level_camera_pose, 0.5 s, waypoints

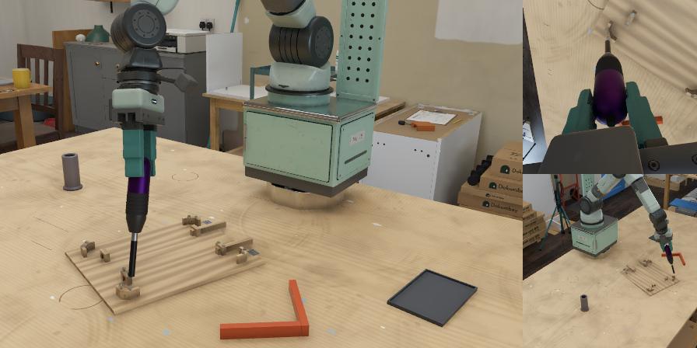R -187 273 802, 4 95 -32, 21 30 93, 34. Camera 485, 1 33 95, 100 -2 0
R453568450504595468521530593034

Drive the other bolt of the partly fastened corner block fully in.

R445564439509600496522502598000
